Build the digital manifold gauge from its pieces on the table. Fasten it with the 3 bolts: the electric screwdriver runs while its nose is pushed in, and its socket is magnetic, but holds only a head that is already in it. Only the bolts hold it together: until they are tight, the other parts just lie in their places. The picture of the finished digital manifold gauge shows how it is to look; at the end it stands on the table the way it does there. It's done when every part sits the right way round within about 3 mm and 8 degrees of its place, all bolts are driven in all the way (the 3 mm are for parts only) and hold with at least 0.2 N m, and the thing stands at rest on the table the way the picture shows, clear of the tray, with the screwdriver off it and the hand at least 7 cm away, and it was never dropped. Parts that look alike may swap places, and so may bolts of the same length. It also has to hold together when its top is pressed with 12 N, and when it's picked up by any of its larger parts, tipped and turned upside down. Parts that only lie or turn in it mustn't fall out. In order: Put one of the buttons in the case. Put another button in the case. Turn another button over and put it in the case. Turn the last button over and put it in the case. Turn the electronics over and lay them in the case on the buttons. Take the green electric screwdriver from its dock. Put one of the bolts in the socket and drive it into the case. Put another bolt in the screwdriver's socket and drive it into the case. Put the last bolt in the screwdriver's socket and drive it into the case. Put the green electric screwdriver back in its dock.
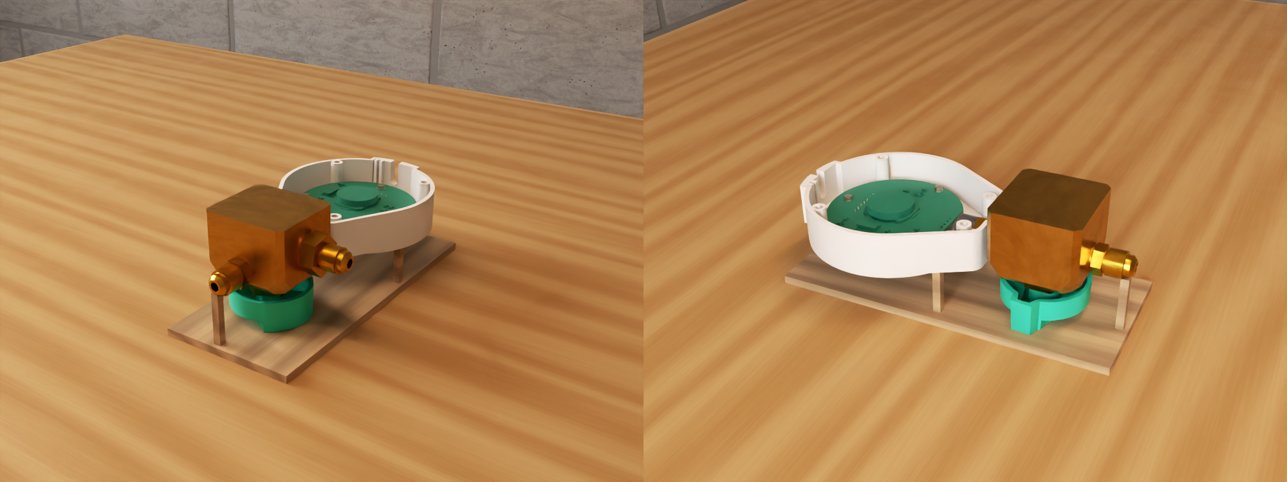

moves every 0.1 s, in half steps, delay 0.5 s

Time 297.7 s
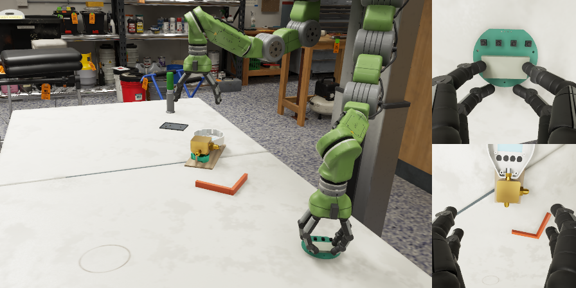C521 R487582584500600501599500484126t518427646i518574647m482573647r482427647e549542622 L567634452500600501600500494049t518532646i518468646m482479644r482522644e602563519

Lt500490498i500516497m500499500r500501501
R504500503498500500500t500503500i500498500m500497500r500502500 L501500504t500491498i500514497m500497501r500503501
R515514505489504492500t500506500i500495500m500495500r500505500 L498486510t500492498i500513497m500496501r500505501
R533532510479508480500t500507500i500493500m500493500r500507500e513502527 L494468519t501493499i500512498m500496501r500504501
R545544519465516467500t500510500i500490500m500490500r500510500 L485458536r500503501e504506525
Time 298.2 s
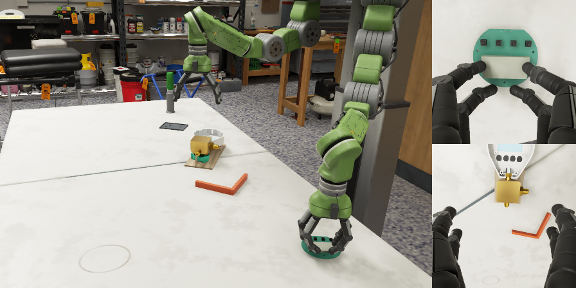C521 R487582584500600501599500484126t518426646i518574647m482574646r482426647e549542622 L567634452500600501600500494049t518532646i518468646m482483643r482517643e602563519

R553548524456524461500t500505501i500499501m500498501r500501501 L476460553t500491498i500515497m500501500r500499500
R550548526453532457500t500503501i500494502m500493502r500506502 L474470562500498500500t500489497i500516496m500504499r500496499
R542536524451536456500t500505501i500490502m500489502r500511502 L471470560
R539538521453536457500t500508501i500484502m500484502r500516502 L472480562502498500500m500502499
R538538517455538457500t500505501i500490501m500491501r500510501 L472482562t500490498i500514497m500499500r500501500
R536538513457540457500t500506500i500490500m500491500r500509500 L472484562502498500500t500491498i500513497m500498501r500502501
